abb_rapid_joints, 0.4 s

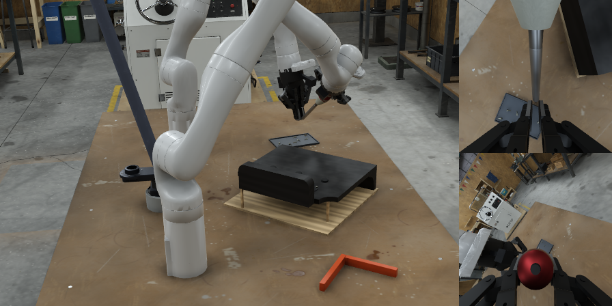R joints 31 39 0 96 -93 44 -104, 506 193 244, 9 87 -48, 60 -43 -68, 37. L joints -34 22 -36 122 7 30 50, 433 313 140, 16 -16 -97, -82 -57 -4, 10. Camera 100 -1606 814, 5 92 -38, 100 -7 -4
T_ROB_R: MoveAbsJ [31.2,39.0,-0.1,95.7,-92.8,44.3,-104.2], vmax, fine, tool0;
T_ROB_R: g_MoveTo 37.2;
T_ROB_L: MoveAbsJ [-34.1,22.4,-36.2,122.4,7.4,30.3,50.1], vmax, fine, tool0;
T_ROB_L: g_MoveTo 10.0;

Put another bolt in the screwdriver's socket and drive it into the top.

T_ROB_R: MoveAbsJ [29.6,36.6,1.6,94.2,-84.8,47.7,-107.6], vmax, fine, tool0;
T_ROB_R: g_MoveTo 27.5;
T_ROB_L: MoveAbsJ [-33.2,23.1,-33.6,123.2,7.4,29.4,46.9], vmax, fine, tool0;
